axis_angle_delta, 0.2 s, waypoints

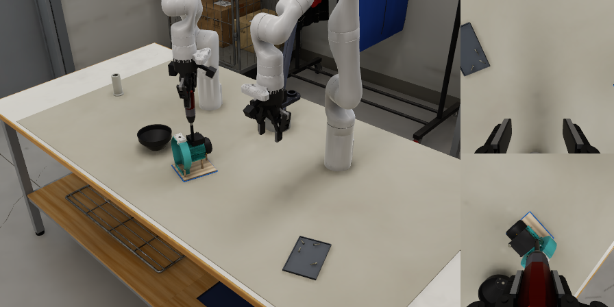R 432 0 291, 0 1 -100, 86 50 0, 30. L 400 319 281, 0 0 -100, 0 -100 0, 57. Camera 1416 1238 1095, -57 -61 -54, -71 70 -4

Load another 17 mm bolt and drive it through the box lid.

right position: 0.0 0.0 -0.3; rotation: 0.30 -0.02 -0.95 0.6; gripper: 1.9
left position: 0.0 -0.1 0.0; rotation: -0.54 -0.42 0.73 0.2
